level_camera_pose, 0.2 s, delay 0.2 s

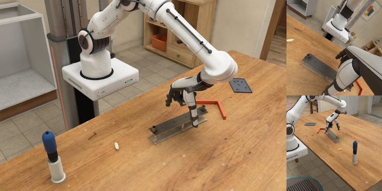R 162 625 833, 0 100 0, -56 0 83, 99, tips 21 -16 175, 22 148 176, 8 61 111, -14 57 95, -30 55 90. Base. Camera 717, 1 55 84, 100 -1 0
R540656458500600500444500583099t500500500i500500500m500500500r500500500l500500500 B500500500

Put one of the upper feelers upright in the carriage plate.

R540656458500600500443500582099m500501495r500500499l501500496 B499504500
